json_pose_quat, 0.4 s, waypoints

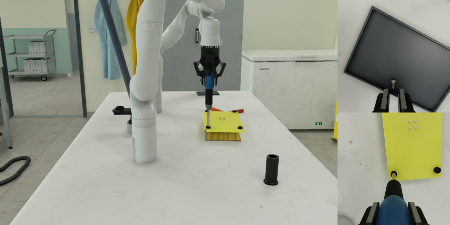R 321 -130 1024, -1 0 -100, 98 -17 -1, 37. L 410 725 804, 0 0 -100, 86 51 0, 11. Camera 166 -1569 1303, -1 96 -28, 100 1 -1
{"right": {"position": [0.321, -0.130, 1.024], "rotation": [0.002, -0.766, -0.643, 0.002], "gripper": 0.037}, "left": {"position": [0.410, 0.725, 0.804], "rotation": [0.000, 0.495, 0.869, 0.000], "gripper": 0.011}}

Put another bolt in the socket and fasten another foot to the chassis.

{"right": {"position": [0.321, -0.130, 1.020], "rotation": [0.003, -0.766, -0.643, 0.001], "gripper": 0.000}, "left": {"rotation": [0.000, 0.496, 0.869, 0.001]}}
